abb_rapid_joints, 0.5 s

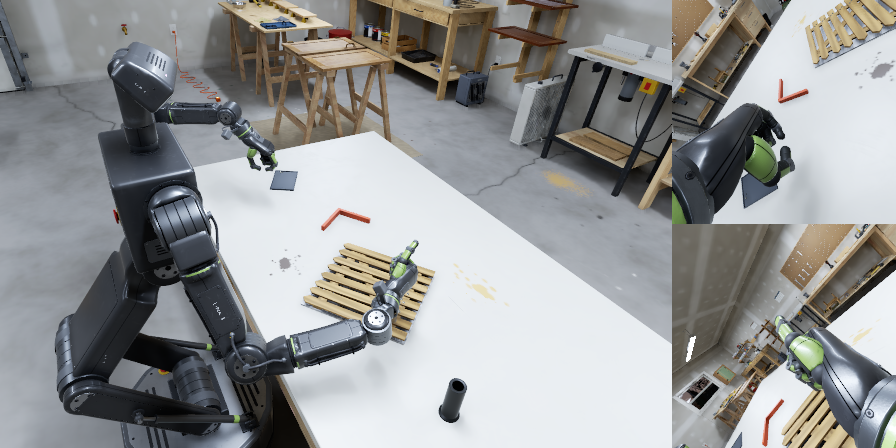R joints 8 32 13 85 123 -52 1, 521 -307 217, 24 97 9, 95 -26 16, 0, tips 66 95 79, 22 35 64, 6 32 58, -11 29 53, -27 35 67. L joints 21 80 -22 125 80 -58 4, 400 294 172, 0 -1 -100, -82 57 0, 4, tips 18 -33 106, 18 -61 108, 7 -44 74, -10 -40 66, -21 -39 60. Torso joints 397. Base. Camera -53 -999 942, 41 70 -59, 88 -48 4
T_ROB_R: MoveAbsJ [8.0,31.6,12.9,85.1,123.2,-51.7,1.2], vmax, fine, tool0;
T_ROB_R: g_MoveTo 0.0;
T_ROB_R: Set_thumb [65.6,94.7,79.4];
T_ROB_R: Set_index [21.8,34.9,63.6];
T_ROB_R: Set_middle [5.7,31.9,57.6];
T_ROB_R: Set_ring [-11.3,28.9,52.5];
T_ROB_R: Set_little [-26.8,35.0,67.4];
T_ROB_L: MoveAbsJ [21.3,79.9,-21.5,124.7,80.0,-58.1,3.9], vmax, fine, tool0;
T_ROB_L: g_MoveTo 4.1;
T_ROB_L: Set_thumb [17.7,-33.2,106.0];
T_ROB_L: Set_index [18.0,-60.9,107.6];
T_ROB_L: Set_middle [6.6,-43.7,74.1];
T_ROB_L: Set_ring [-9.7,-40.1,66.2];
T_ROB_L: Set_little [-21.1,-39.0,59.8];
Set_torso [396.8];
Set_base [0.0,0.0,0.0];

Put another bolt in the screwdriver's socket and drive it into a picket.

T_ROB_R: MoveAbsJ [7.7,31.5,13.2,85.7,123.3,-51.1,2.1], vmax, fine, tool0;
T_ROB_R: g_MoveTo 0.2;
T_ROB_R: Set_thumb [64.7,95.2,79.4];
T_ROB_R: Set_index [21.9,37.3,60.5];
T_ROB_R: Set_middle [5.4,35.7,56.1];
T_ROB_R: Set_ring [-11.5,30.8,49.5];
T_ROB_R: Set_little [-27.1,35.7,65.1];
T_ROB_L: MoveAbsJ [21.4,79.8,-21.6,124.7,79.9,-58.2,4.0], vmax, fine, tool0;
T_ROB_L: g_MoveTo 4.2;
T_ROB_L: Set_thumb [17.8,-33.0,106.1];
T_ROB_L: Set_index [17.9,-60.8,107.5];
T_ROB_L: Set_middle [6.6,-43.8,74.3];
T_ROB_L: Set_ring [-9.8,-40.6,65.7];
T_ROB_L: Set_little [-20.9,-39.0,59.9];
Set_base [0.0,0.1,0.0];
